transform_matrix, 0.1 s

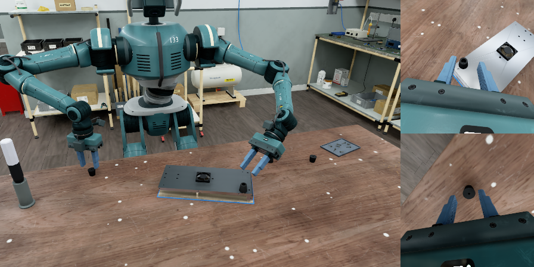R 311 -308 49, 0 0 -100, 50 87 0, 44. L 576 204 107, 32 -74 -59, -94 -33 -10, 44. Base. Camera 1296 -184 656, -85 26 -47, 29 96 1
right matrix: -0.867 0.499 0.005 0.311 0.499 0.867 0.000 -0.308 -0.004 0.002 -1.000 0.049; gripper: 0.044
left matrix: 0.118 -0.940 0.321 0.576 -0.592 -0.326 -0.737 0.204 0.797 -0.103 -0.595 0.107; gripper: 0.044
base: 0.000 0.000 0.000

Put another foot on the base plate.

left matrix: 0.022 -0.966 0.257 0.545 -0.745 -0.188 -0.640 0.238 0.666 -0.177 -0.724 0.107
